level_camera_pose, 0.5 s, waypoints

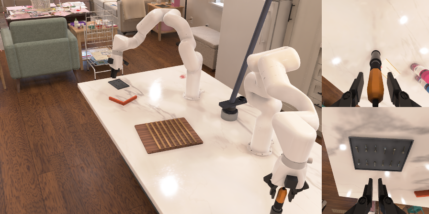R -314 895 2056, -19 97 -12, 64 2 -77, 11. L 441 784 802, 0 100 7, 98 2 -22, 50. Camera 1740, 1 49 87, 100 -2 0
R422724764481597488564502423011 L610696451500600507598502478050

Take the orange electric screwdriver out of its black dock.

L610697451500600507598502478050
